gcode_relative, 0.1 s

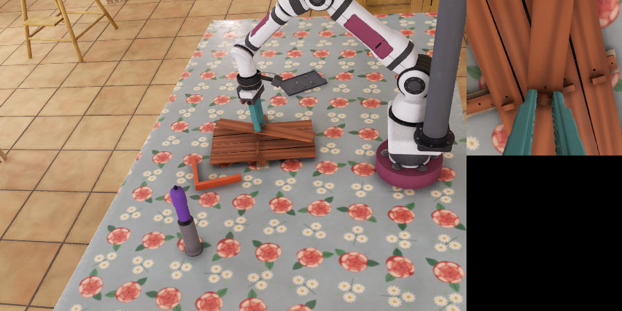R 421 -84 72, -7 3 -100, 21 98 2, 17. Camera 111 1071 959, 26 -73 -64, -97 -22 -14

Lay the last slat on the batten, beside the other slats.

G91 G1 X6.0 Y-21.4 Z0.3 A0.2 B0.4 C4.9 S0.1
